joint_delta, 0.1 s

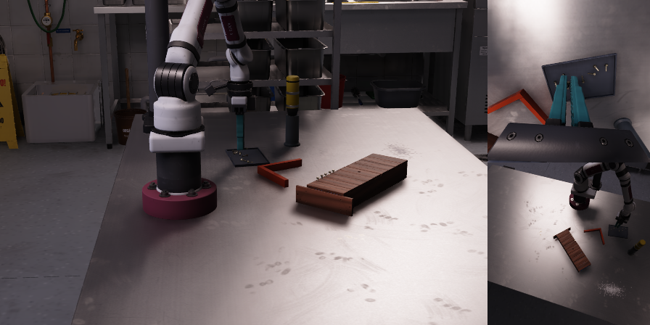R joints -65 37 111 -11 38 64, 159 335 46, 0 -3 -100, 13 99 -3, 6. Camera 49 -1636 621, 6 95 -30, 100 -6 -1

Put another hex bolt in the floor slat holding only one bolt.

R521489457396648378494
